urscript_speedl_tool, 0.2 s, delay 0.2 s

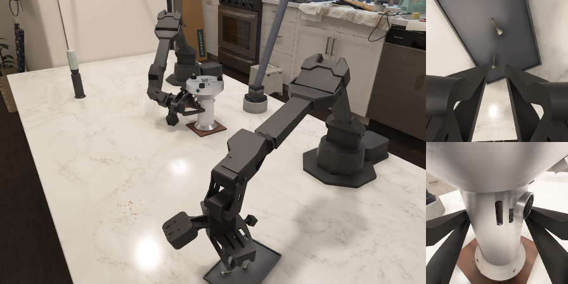R -30 481 1097, 94 13 -31, -31 1 -95, 61. L 26 522 445, 0 100 0, 40 0 -92, 20. Camera 565, 0 49 87, 100 0 0

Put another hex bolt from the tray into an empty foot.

speedl(in_tool([0.000, 0.000, 0.000, 0.00, 0.00, 0.00]), a=5) # right
rq_move(38) # right
speedl(in_tool([-0.003, -0.010, 0.042, 0.01, 0.01, 0.02]), a=5) # left
rq_move(196) # left
